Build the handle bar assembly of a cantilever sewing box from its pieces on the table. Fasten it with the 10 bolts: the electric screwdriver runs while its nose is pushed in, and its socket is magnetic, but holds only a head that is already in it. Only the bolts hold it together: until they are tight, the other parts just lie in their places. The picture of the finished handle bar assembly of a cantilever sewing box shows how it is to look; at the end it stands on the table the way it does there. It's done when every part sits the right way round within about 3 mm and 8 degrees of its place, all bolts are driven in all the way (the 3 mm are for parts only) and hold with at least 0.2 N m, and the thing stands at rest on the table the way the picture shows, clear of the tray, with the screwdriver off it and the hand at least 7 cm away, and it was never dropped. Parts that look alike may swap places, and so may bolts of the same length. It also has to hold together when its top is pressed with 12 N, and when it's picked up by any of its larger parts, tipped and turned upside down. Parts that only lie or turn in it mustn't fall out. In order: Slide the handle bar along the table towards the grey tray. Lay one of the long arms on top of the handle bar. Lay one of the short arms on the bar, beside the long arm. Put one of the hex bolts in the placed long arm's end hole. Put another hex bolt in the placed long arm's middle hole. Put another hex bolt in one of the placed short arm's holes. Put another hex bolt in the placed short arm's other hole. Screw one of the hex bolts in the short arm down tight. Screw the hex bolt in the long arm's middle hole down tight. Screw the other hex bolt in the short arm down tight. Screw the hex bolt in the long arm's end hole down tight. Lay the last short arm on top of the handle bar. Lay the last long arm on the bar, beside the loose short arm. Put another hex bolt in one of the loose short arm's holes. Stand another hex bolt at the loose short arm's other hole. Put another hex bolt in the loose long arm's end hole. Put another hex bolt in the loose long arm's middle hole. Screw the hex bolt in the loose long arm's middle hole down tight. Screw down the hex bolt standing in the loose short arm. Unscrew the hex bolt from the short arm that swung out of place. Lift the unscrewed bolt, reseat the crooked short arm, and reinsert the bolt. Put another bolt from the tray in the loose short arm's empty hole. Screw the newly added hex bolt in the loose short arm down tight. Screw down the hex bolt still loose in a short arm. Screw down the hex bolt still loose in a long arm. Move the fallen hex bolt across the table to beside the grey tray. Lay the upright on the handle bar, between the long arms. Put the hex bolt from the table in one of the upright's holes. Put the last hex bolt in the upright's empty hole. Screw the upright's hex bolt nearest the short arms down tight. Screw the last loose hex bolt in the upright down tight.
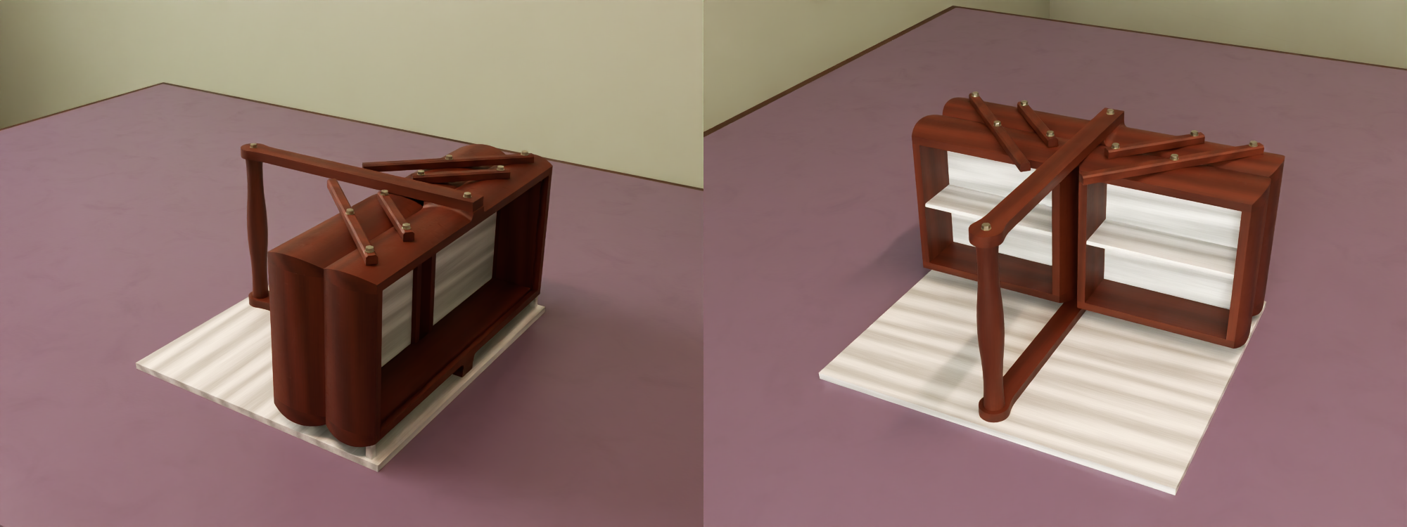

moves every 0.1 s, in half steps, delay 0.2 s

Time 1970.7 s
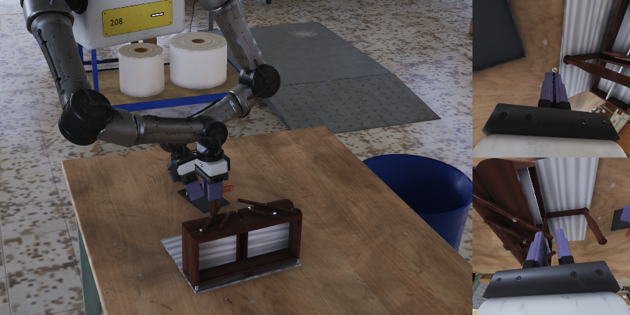C527 R492744669504600500443502582020e422670631 L479770711541583462515452413002e525703769

R479508508499436504500e508476488 L491480462501548456500
R478508510499436504500 L489480458501548456500
R479504508500436503500 L489480455500548455500
R479506508500438503500 L490480457500548455500
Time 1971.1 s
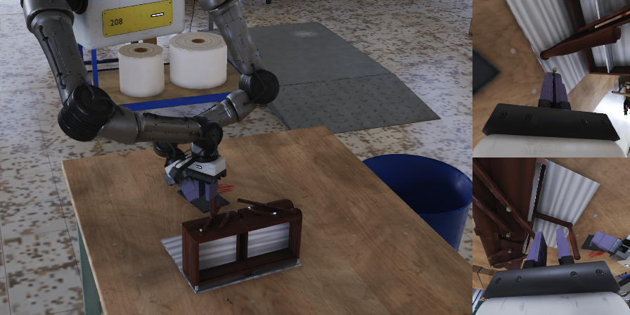C527 R487745671501600500411501546020e424665629 L477766703550568446467457416002e524702758

R478508507500438503500 L488480460501548456500e506484444
R478508510500440503500 L489480458501550456500
R481504507500444503500 L490482454501550456500
R483504507500452503500 L496486454502542462500e510480461
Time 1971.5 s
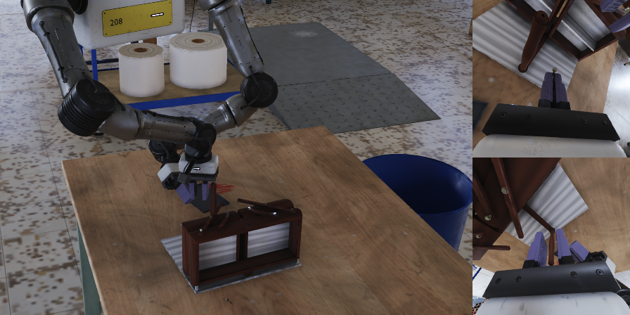C527 R481747672498600500400498495020e424662627 L475762693545549426423479440002e525699746

R485504505500462503500 L501488450501532472500e510486480
R489502504500476503500 L507494456500518484500
R494502500502486501500 L512498460501506493500
R497502500500492500500 L511500470
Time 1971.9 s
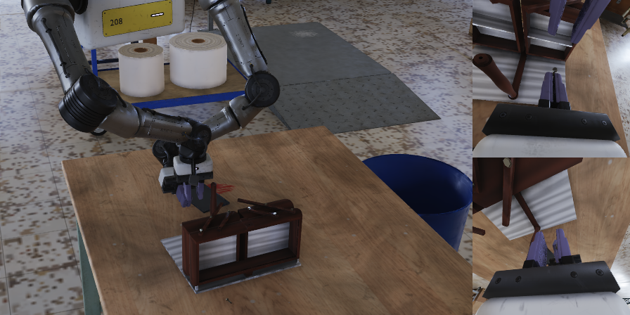C527 R478747673497600499406496466020e425659627 L475759683536541416408499460002e527696740

L507500480
L504500490
hold
hold
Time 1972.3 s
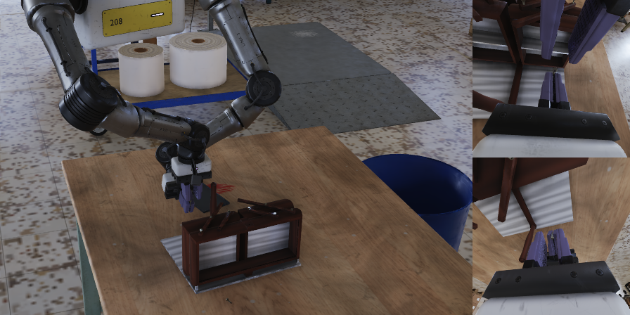C527 R478748673497600499407496463020e425659626 L477759678536541416408500460002e527695738

hold
hold
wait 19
R502506501
R500514503
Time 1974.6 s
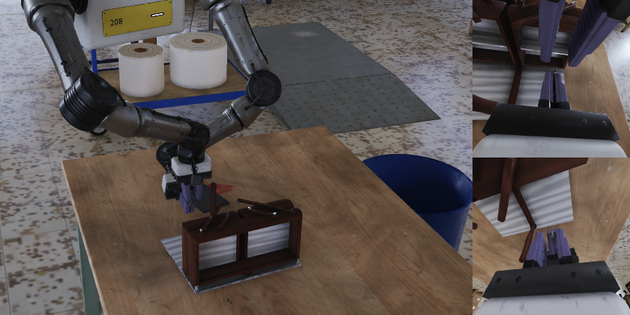C527 R478748673497600499407496463020e425659627 L477759678536541416408499460002e527695738

R500520503
R499522502
R499518502
R499514504
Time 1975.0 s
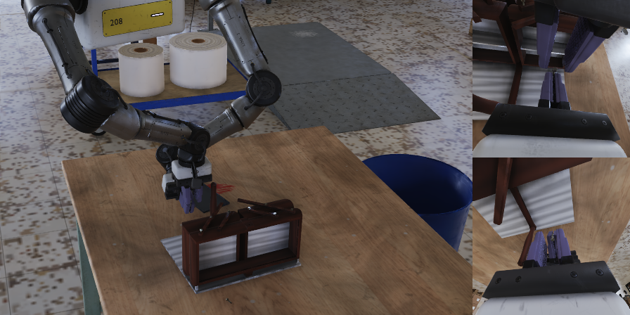C527 R478752673497600499407496463020e426662628 L477759678536541416408500460002e527695738

hold
hold
R500500500500500500480
hold
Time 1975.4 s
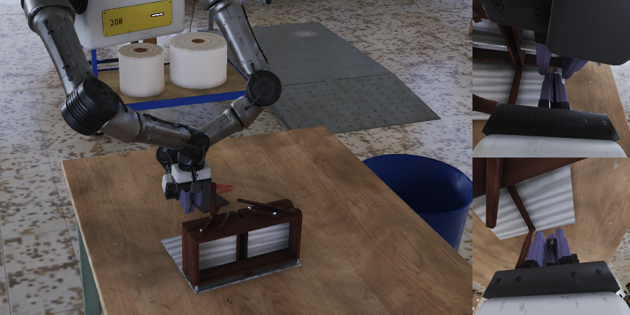C527 R477753674496600499407496463020e426663629 L477759678536541416408499460002e527695738

R500500500
hold
hold
hold
hold
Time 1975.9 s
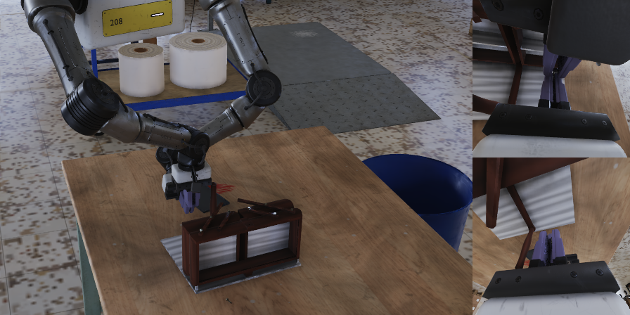C527 R477753674496600499407496463006e426663629 L477759678536541416408499460002e527695738

hold
hold
L500500500500502500500
hold
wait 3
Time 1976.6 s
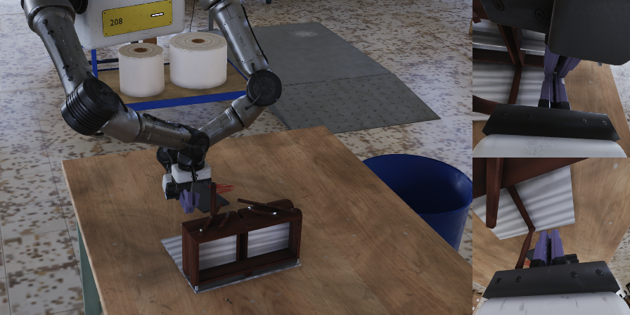C527 R477753674496600499407496463006e426663629 L477759678535541416408499461002e527694738

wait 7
L500500500500500500515
L500500500500500500512
hold
hold
hold
hold
hold
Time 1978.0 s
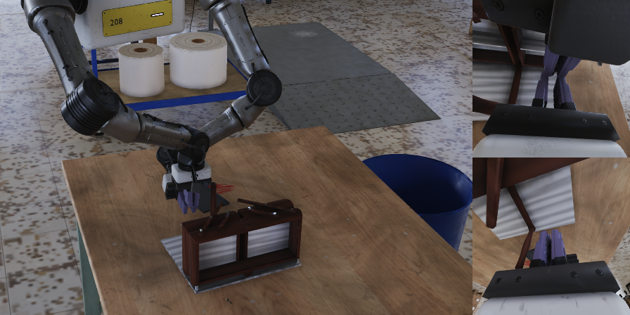C527 R477753674496600499407496463006e426663629 L477759678535541416408499461014e527694738

hold
L499500502
L495500512
L490500526
L481500552
L473496570500500500540
R503494497 L482480556
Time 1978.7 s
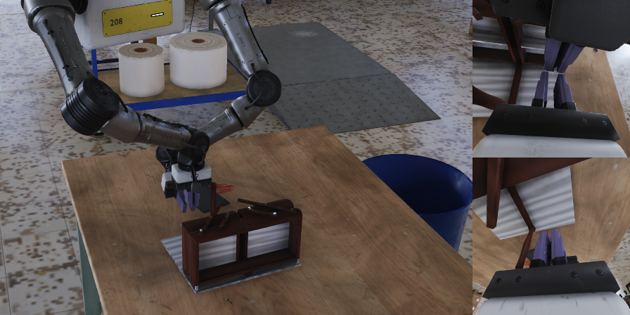C527 R477753674496600499407496463006e426663629 L476759682535541416408499461014e527696741

R506482490 L500458521e520490504
R515450471 L520436483498498499500
R520426456e500442470 L532424464
R528432444500496500500 L531418458498500499500
